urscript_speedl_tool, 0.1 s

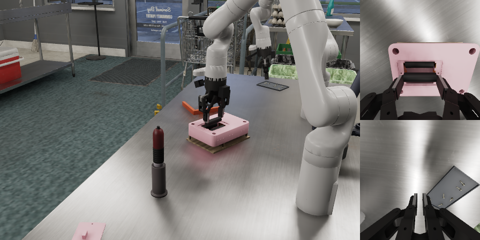R 455 493 1778, 17 98 -12, 24 8 97, 10. L 124 474 1167, -1 100 1, 76 0 65, 66. Camera 579, 0 39 92, 100 0 0

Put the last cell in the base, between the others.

speedl(in_tool([-0.087, 0.178, 0.039, 0.04, -0.03, 0.68]), a=5) # right
rq_move(224) # right
speedl(in_tool([0.000, 0.000, 0.000, 0.00, 0.00, 0.00]), a=5) # left
rq_move(65) # left
